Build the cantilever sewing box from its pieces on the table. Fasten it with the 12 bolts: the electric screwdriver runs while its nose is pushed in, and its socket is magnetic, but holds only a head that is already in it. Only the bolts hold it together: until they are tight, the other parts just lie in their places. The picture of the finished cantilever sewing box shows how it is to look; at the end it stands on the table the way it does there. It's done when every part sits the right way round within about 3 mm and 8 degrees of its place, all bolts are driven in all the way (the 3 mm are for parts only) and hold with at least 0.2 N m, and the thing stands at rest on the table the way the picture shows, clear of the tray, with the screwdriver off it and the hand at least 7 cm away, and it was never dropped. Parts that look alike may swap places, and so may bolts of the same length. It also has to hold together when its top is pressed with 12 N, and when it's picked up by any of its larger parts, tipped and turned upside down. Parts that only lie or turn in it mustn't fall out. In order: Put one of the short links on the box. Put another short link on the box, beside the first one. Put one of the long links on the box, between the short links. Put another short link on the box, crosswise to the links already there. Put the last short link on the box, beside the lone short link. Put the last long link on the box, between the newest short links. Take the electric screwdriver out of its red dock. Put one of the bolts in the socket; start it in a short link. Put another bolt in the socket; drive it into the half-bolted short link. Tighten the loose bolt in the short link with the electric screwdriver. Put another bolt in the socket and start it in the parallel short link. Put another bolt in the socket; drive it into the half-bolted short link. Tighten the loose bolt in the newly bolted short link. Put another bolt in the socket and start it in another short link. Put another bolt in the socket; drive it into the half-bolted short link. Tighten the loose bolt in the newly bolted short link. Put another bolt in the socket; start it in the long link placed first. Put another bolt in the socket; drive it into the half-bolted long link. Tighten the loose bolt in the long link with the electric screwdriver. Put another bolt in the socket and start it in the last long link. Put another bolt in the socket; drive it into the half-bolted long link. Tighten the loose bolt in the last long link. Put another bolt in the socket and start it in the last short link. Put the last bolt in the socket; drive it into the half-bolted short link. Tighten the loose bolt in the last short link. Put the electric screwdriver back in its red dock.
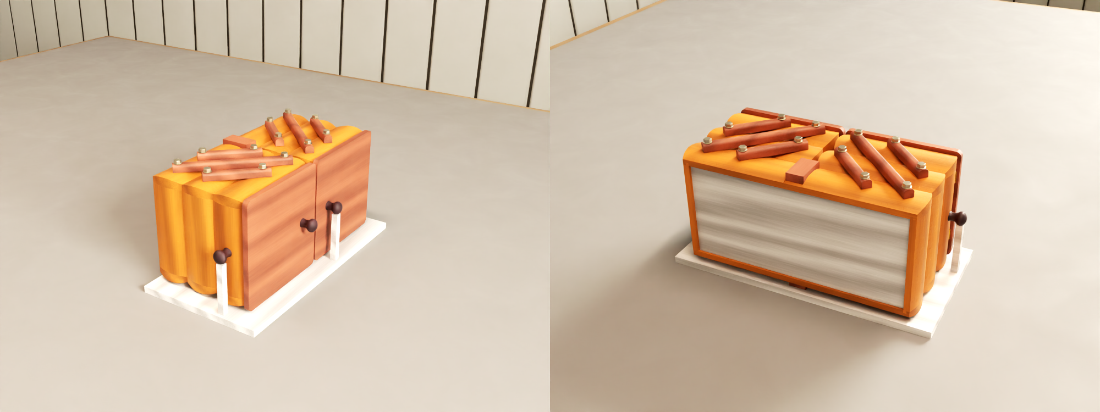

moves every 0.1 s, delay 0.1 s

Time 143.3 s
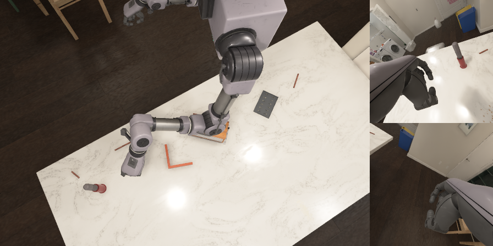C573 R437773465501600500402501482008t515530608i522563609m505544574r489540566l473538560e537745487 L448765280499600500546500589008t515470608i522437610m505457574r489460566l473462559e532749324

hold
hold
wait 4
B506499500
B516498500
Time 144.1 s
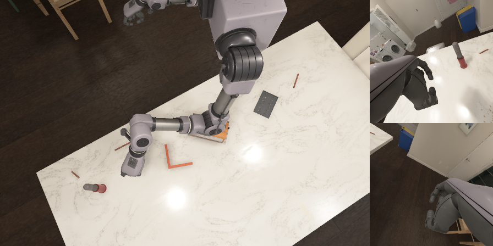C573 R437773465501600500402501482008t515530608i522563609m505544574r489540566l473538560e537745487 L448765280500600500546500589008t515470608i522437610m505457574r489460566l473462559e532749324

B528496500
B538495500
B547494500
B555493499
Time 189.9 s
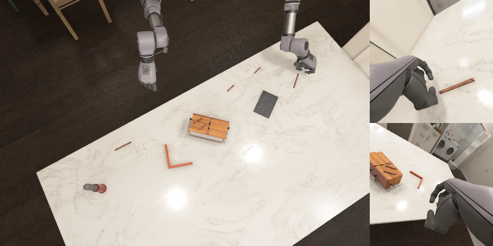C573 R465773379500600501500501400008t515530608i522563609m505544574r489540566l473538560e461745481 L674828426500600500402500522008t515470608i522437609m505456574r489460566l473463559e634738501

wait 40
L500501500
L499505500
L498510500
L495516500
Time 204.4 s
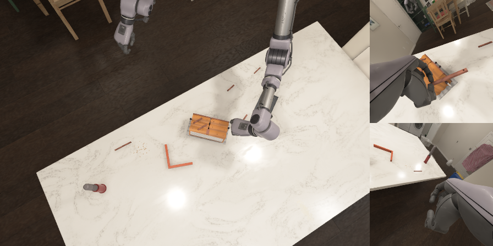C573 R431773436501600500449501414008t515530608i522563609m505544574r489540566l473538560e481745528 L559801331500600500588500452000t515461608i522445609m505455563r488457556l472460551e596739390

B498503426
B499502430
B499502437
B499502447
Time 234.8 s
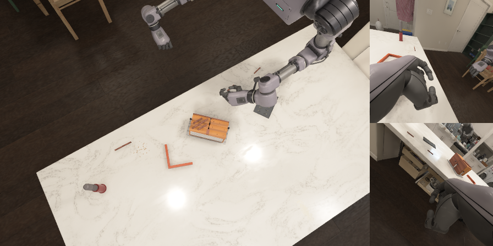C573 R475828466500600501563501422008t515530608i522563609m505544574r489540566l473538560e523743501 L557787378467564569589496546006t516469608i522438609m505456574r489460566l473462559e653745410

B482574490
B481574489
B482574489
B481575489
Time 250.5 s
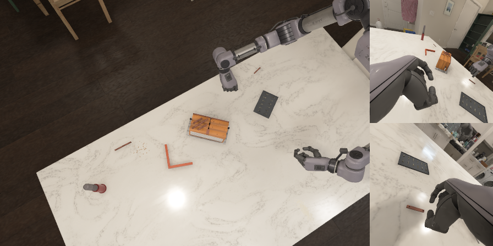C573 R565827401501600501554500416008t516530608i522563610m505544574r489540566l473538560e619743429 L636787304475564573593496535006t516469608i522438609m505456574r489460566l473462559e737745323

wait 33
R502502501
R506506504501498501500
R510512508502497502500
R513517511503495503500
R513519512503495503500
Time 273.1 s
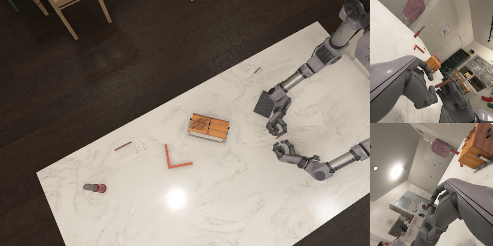C573 R622802322526478406404502473000t516539608i522555609m505545563r488543556l472540551e667751408 L621811320464511593593497536000t516464607i522442607m505456572r489460564l473462557e714752311

L496499511
L497500507
L498500504
hold
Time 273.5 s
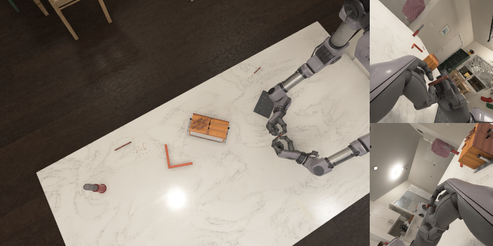C573 R622802322526478406404502473000t516539608i522555609m505545563r488543556l472540551e667751408 L620810324464510593593497536006t515468608i522439609m505456574r489460566l473462560e714752313

hold
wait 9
L499500501
hold
L500500500
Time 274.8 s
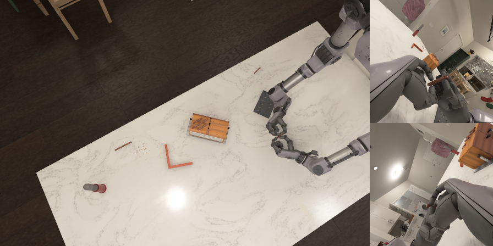C573 R622802322526478406404502473000t516539608i522555609m505545563r488543556l472540551e667751408 L620810324464510593593497536006t515469608i522439609m505456574r489460566l473462560e713752313

Lt500498500
Lt500495500i499504500
Lt500494500
Li499505500
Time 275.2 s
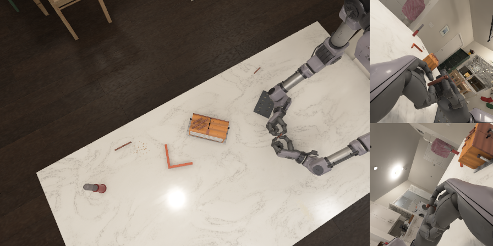C573 R622802322526478406404502473000t516539608i522555609m505545563r488543556l472540551e667751408 L620810324464511593593497536000t515464608i522442610m505456574r489460566l473462560e713752313

Li499505500
Lt500498501i500501500
Li500499500
Lt501500499i500503498
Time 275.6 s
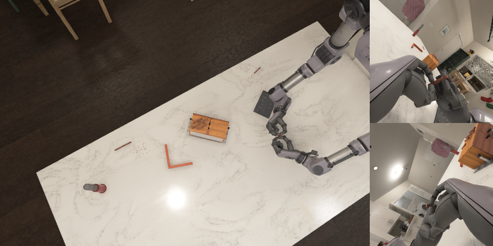C573 R622802322526478406404502473000t516539608i522555609m505545563r488543556l472540551e667751408 L620810324464511593593497536000t515462609i522443610m505456574r489460566l473462560e713752313

Lt501498497i500507496m500500498r500500498l500500498
Lt501495496i499509495m500500497r500500497
Lt501493497m500500497l500500497
Lm500500497r500500497
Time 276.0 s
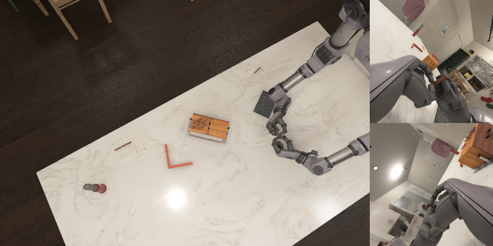C573 R622802322526478406404502473000t516538608i522555609m505545563r488543556l472540551e667751408 L620810324464511593593497536000t516463608i522445609m505456572r489460564l473462558e713752313

Lm500500497r500500497l500500498
Lm500500497l500500498
Lm500500497r500500497l500500498
Lm500500497l500500498
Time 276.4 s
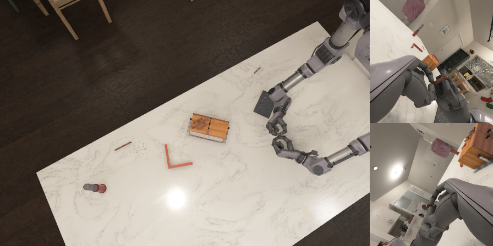C573 R622802322526478406404502473000t516538608i522555609m505545563r488543556l472540551e667751408 L620810324464510593593497536000t516462608i522445609m505456568r489460561l473462555e713752313

Lm500500497r500499497l500499498
Lm500500497l500499498
Lm500500497r500499498l500499498
Lm500499498r500499499
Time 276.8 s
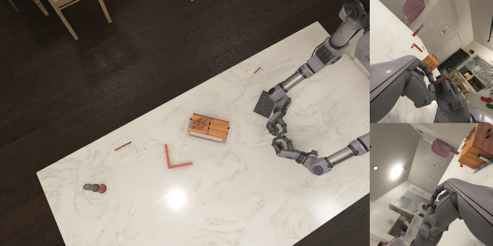C573 R622802322526478406404502473000t516538608i522555609m505545563r488543556l472540551e667751408 L620810324464510593593497536000t516462608i522445609m505456564r488459557l473461552e713752313

Li499508496r500499499l500499499
Lr500499499
Ll500499499
hold
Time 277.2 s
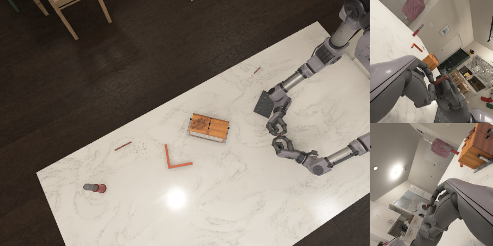C573 R622802322526478406404502473000t516538608i522555609m505545563r488543556l472540551e667751408 L620810324464510593593497536000t516462608i522445610m505455563r488457556l472460551e713752313

Rt501507497i499494497
Rt501503499i500498499
Rt500499500i500501500
hold
Rt500499500i500501500
Rt500499500i500502500
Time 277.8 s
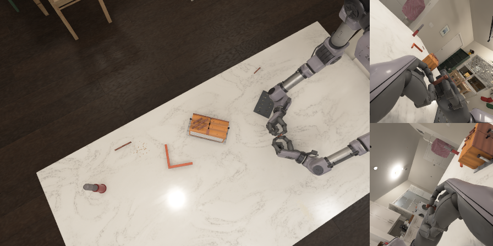C573 R622802322526478406404502473000t516537609i522556609m505545563r488543556l472540551e667751408 L620810324464510593593497536000t516462608i522445610m505455563r488457556l472460551e713752313

Rt500497500i500503500 Lt500493497
Ri500502500
hold
hold
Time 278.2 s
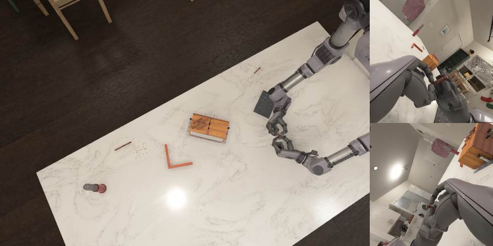C573 R622802322526478406404502473002t516534609i522558609m505545563r488543556l472540551e667751408 L620810324464510593593497536000t515462608i522446610m505455563r488457556l472460551e713752313

hold
Rt500496500i500504500m500499503r500499503l500499502
Rm500499507r500497506l500499504 Lt502492497i499509495
Rt499497500i500503501m500498507r500497507l500499505
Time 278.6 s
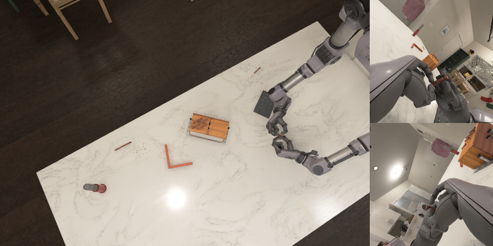C573 R622802322526478406404502473004t516533609i522559609m505544564r488543556l472540551e667751408 L620810324464511593593497536000t514462608i522446610m505455563r488457556l472460551e713752313

Rm500500506r500498506l500499505 Lt502492496
Rm500500505r500500504l500499504
Ri500501500r500500503l500499503
Rt500499500l500499502
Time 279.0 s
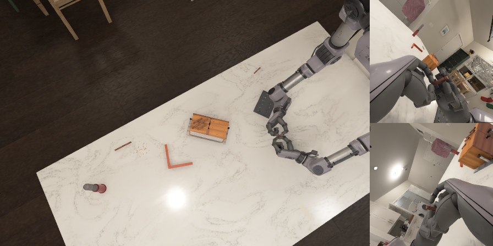C573 R622802322526478406404502473008t515530609i522562610m505543573r489540565l473538558e667751408 L620810324464511593593497536000t514462608i521446610m505455563r488457556l472460551e713752313

R499500501
R499501504
R498502508t500501500 L500500498499500499500
R496503514501500500500t500501500 L501499491497499497500
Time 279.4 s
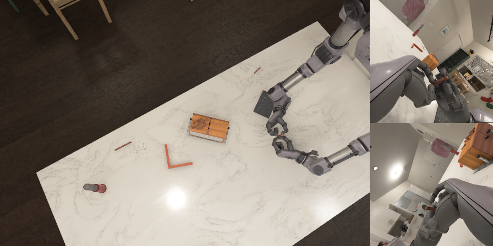C573 R621802323526478406404502473009t515529609i522563610m505543574r489540566l473537559e667751408 L620810324464511593593497536000t514462608i521446610m505455563r488457556l472460551e713752313

R493503519502500501500t500502500i500498500 L503498483493498495500
R489500522506499502500t500501500i500499500 L504496472489496492500
R485496523510499504500t501503499i500497499m500500499r500500499 L505494463485495490500i499509494
R482490524515498506500t501506497i500495497m500500497r500500497l500500498 L506493456483494488500
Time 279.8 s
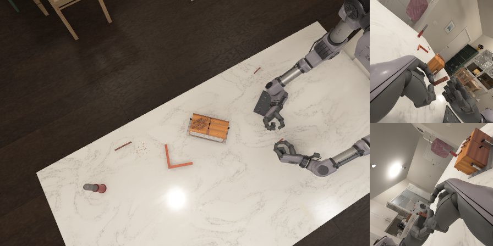C573 R617803332527486405404501472006t516531608i522562609m505543574r489540566l473537559e667750417 L621810313462528588591493541000t514462608i521446610m505455563r488457556l472460551e720751314

R478485524518498508500i500494497 L507493452482493488500
R475480527522497510500t500506498i499495498m500500497r500500497l500500497 L506492452482493487500
R473478528524497510500t500503500m500500497r500500497 L504493454482494487500
R469476528526497511500t500504500i500497500m500500497r500500497l500500498 L504493454481494487500
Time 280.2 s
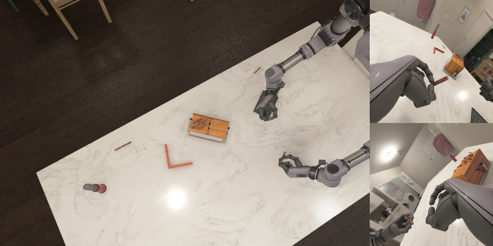C573 R607797343532519407405498468000t516538606i522555607m505543570r489540562l473537556e671744433 L624808293463556574585488551000t514462608i521446610m505455563r488457556l472460551e726750312

R466477526527497513500t500503499i500497499m500500497l500500498 L505493454481493487500
R466477526527498513500t500501500i500499500m500500499r500501500l500500499 L506494454481493487500
R468478526527498512500t499497501i500503502m500500504r500500503l500500502 L505495455481494487500
R469479526527498512500t499492502i500507503m500500506r500500506l500500504 L504495455481494487500
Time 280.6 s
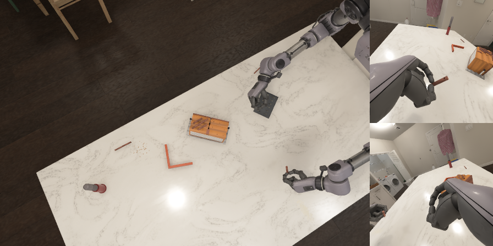C573 R593789356529557423408496462000t516540606i522554607m505543569r489540561l473537555e670741442 L626806273469579553578489562000t514462608i521446610m505455563r488457556l472460551e725751310

R468480526528498512500t499495503i500504503m500500506l500500504 L503495453481494486500
R468481526528497512500t500494502i501505502 L503496455482494486500t503492496
R467481527529497512500t500498501i500501501 L504495455481493486500
R468483527528497512500t500497500i500504500l500500501 L503495457481493487500
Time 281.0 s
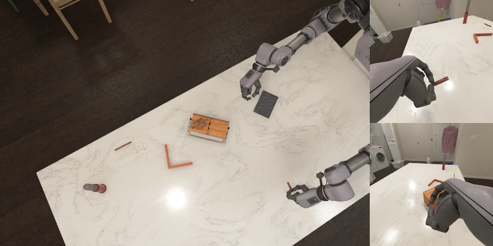C573 R581782366520583449410495457003t515533609i522560610m505543574r489540566l473537559e664740445 L628805256480593532571492570000t514462608i521446610m505455563r488457556l472460551e720752307

R469484526528497512500t500498500 L503496456481494487500
R471484526527497511500 L502497460483495488500
R474486523524498510500 L501497468487496490500
R481491518519498507500 L501499481491497493500
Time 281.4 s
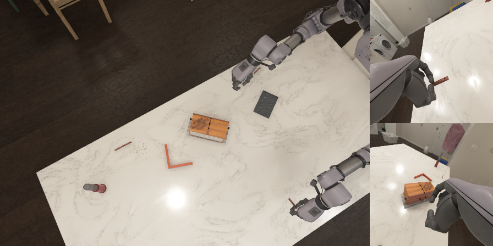C573 R568775378506598484412498452007t515531609i522563610m505543574r489540566l473537560e654742443 L629803237494600507564498576000t515462608i521446610m505455563r488457556l472460551e713753303

R488495511514499504500 L501499490495498496500
R494499506 L501500496
R498500502503500501500 L501500498499500499500
hold
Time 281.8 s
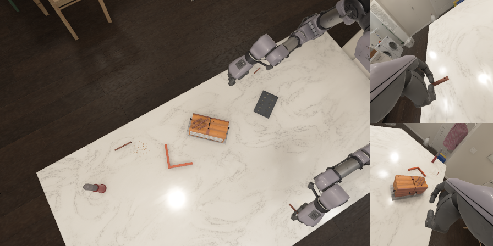C573 R563773383501600500413500451007t515531609i522563610m505543574r489540566l473537560e651745438 L630803233499600500563500578000t515462608i521446610m505455563r488457556l472460551e710753302

hold
hold
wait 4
B501496499
B502489497
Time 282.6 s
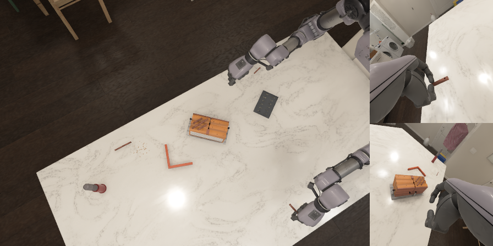C573 R564773383500600500413500451007t515531609i522563610m505543574r489540566l473537560e650745437 L630803233500600500563500578000t515462608i521446610m505455563r488457556l472460551e709753302

B505479495
B507469493
B509460491
B510452488
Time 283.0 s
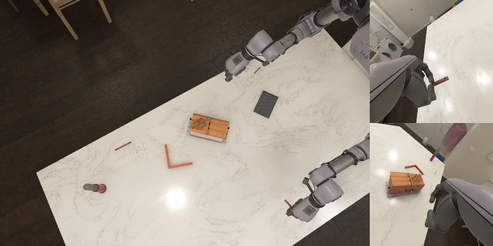C573 R557773392500600500412500453007t515531609i522563610m505543574r489540566l473537560e644746447 L621803241499600500564500577000t515462608i521446610m505455563r488457556l472460551e700753311

B511446487
R499500501 B513440485
B514436484
L499500501 B514433484
